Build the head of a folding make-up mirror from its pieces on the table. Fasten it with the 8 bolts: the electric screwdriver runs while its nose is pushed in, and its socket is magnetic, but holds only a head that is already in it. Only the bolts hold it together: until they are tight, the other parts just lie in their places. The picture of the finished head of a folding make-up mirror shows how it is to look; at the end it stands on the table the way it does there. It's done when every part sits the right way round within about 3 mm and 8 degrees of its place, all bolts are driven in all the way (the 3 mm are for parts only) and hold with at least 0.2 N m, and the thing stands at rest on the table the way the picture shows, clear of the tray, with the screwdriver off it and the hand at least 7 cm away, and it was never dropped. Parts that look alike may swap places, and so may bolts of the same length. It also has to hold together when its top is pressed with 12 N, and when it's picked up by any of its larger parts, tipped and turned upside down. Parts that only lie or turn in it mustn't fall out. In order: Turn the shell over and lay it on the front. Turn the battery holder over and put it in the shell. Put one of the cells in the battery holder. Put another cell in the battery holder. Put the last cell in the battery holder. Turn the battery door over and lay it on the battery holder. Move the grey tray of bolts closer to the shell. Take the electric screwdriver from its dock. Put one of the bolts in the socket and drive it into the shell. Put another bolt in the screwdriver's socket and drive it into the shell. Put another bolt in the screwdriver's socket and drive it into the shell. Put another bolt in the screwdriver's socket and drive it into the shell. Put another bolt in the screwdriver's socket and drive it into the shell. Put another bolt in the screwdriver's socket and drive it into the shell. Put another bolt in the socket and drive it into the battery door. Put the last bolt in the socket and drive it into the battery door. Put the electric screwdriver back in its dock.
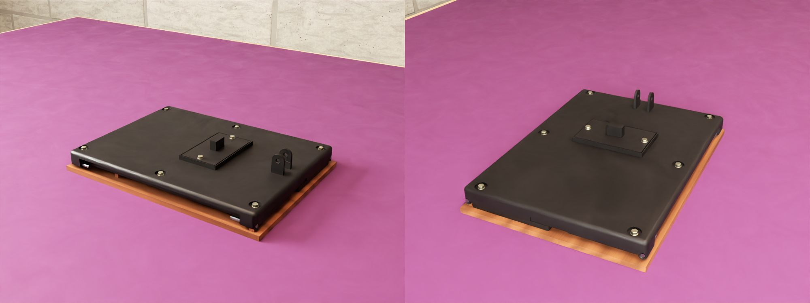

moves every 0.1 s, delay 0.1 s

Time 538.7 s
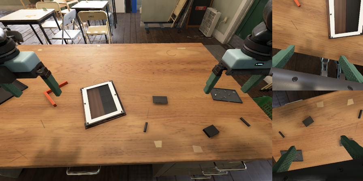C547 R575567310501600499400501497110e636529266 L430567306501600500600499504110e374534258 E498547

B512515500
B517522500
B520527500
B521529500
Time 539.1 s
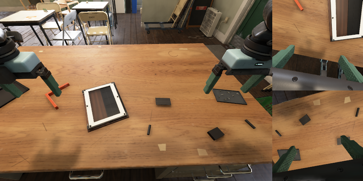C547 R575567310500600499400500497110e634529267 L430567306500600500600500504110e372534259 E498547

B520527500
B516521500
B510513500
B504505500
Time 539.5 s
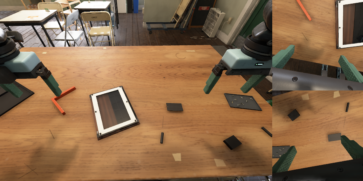C547 R575567310501600499400501497110e635529265 L430567306501600500600500504110e374534258 E498547

B505504500
B512511500
B520519500
B527526500
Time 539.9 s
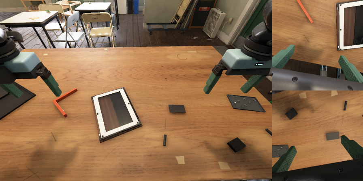C547 R575567310500600500400500497110e633530268 L430566306500600501600500504110e371534260 E498547

B532530500
B534531500
L500500500 B533530500
B530527500
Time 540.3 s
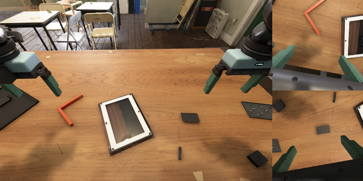C547 R575567310500600499400500497110e635529265 L430567306500600500600500504110e374534258 E498547

B524522500
B516516500
B508508500
hold
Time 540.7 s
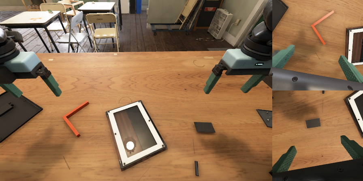C547 R575567310501600499400501497110e635529265 L430567306500600500600500504110e374534257 E498547

hold
hold
hold
hold
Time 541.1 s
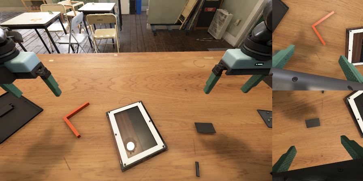C547 R575567310500600499400500497110e635529266 L430567306500600500600500504110e373534258 E498547

hold
hold
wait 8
E504502
E519512
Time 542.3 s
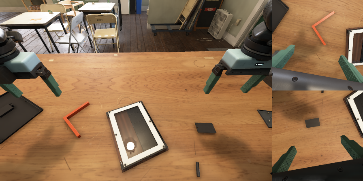C547 R575567310500600499400500497110e635529265 L430567306500600500600500504110e374534258 E498547

E537523
E545528
E534522
hold
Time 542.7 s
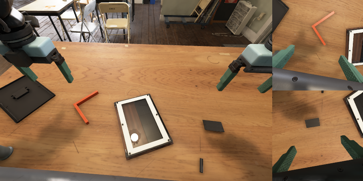C552 R586565300500600499401500511110e639527248 L442565317500600500599500489110e379532278 E507552

hold
hold
hold
hold
hold
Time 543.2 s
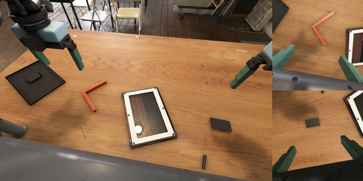C554 R589564298500600499401500515110e640527243 L446564320500600500599500485110e381532283 E509554

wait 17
L497501501500498500500
L494503503500494500500
L488507505500488500500
L481510508501482501500
L474513511501476501500
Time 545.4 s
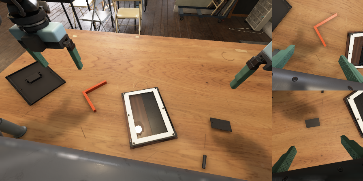C554 R589564298500600499401500515110e640527243 L442567322500600500600500499110e379533281 E509554

L469515513501472500500
L466516514501470500500
L466515515501469501500
L466515515502469501500
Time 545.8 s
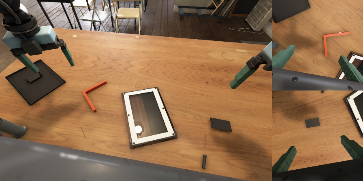C554 R589564298500600499401500515110e640527243 L428573327499600501591500541110e374536275 E509554

L467516515502469501460
L468516514502470500460e493501490
L467515514502470500460
L467515514502469500469
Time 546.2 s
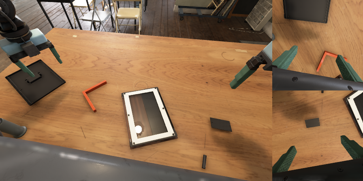C554 R589564298500600499401500515110e640527243 L413580334497600503562499578081e370537270 E509554

L468516514502469500500
L468516514502470500500
L467516514503470500500
L467516513503469500500
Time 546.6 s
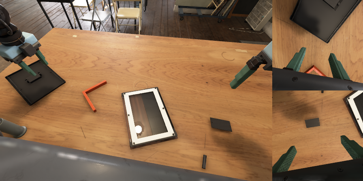C554 R589564298500600499401500515110e640527243 L399587340496600504519497598058e369539268 E509554

L468516513503469500500
L468515514503470500500
L468515514503470500500
L467515514503469500500
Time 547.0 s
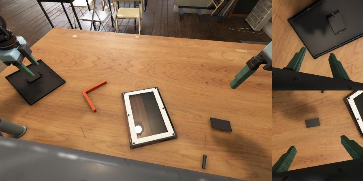C554 R589564298500600499401500515110e640527243 L384594346494600505472493596058e369542268 E509554

L468516514503469499500e504501506
L470516513503472499500
L472516512503476500500
L479518509502481500500
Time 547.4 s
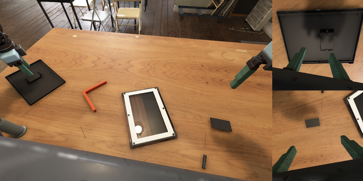C554 R589564298500600499401500515110e640527243 L370601352493600506433491573058e372543272 E509554

L486517506502487500500
L492514503501493500500
L497510502
L499506501
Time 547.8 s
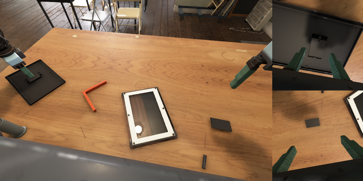C554 R589564298500600499401500515110e640527243 L364608354492599507421490561058e373545274 E509554

L500503500
hold
hold
hold
